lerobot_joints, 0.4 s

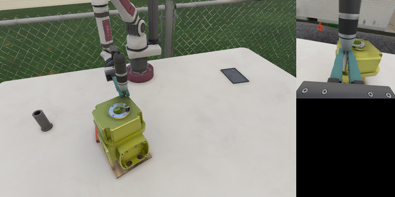R joints 40 34 144 102 95 -28, 416 -120 206, 98 13 -15, 14 -99 1, 10. Camera 866 -125 561, -74 15 -65, 22 97 -4
{"j1.pos": 40.2, "j2.pos": 34.0, "j3.pos": 144.0, "j4.pos": 102.3, "j5.pos": 95.4, "j6.pos": -28.1, "grip.pos": 12}

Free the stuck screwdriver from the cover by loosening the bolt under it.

{"j1.pos": 45.2, "j2.pos": 35.5, "j3.pos": 137.1, "j4.pos": 88.2, "j5.pos": 92.8, "j6.pos": -20.9, "grip.pos": 0}
